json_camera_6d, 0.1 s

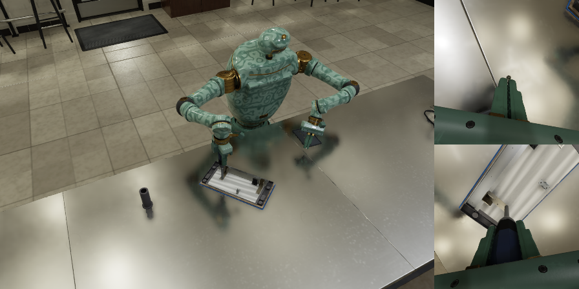R 23 71 1450, 2 73 68, 43 61 -67, 30. L 457 9 1647, -25 94 22, -97 -26 1, 2. Base. Camera 1192, -2 -73 -68
{"right": {"position": [0.023, 0.071, 1.450], "rotation": [0.903, -0.308, 0.299, 0.428, 0.608, -0.668], "gripper": 0.030}, "left": {"position": [0.457, 0.009, 1.647], "rotation": [-0.061, 0.209, -0.976, -0.966, -0.258, 0.005], "gripper": 0.002}, "base": [0.000, 0.000, 0.000]}

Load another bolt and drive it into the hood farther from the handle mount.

{"right": {"position": [0.023, 0.074, 1.452], "rotation": [0.904, -0.307, 0.299, 0.428, 0.611, -0.666], "gripper": 0.000}, "left": {"position": [0.446, 0.020, 1.633], "rotation": [-0.311, 0.056, -0.949, -0.875, -0.407, 0.263], "gripper": 0.000}, "base": [0.000, 0.000, 0.000]}
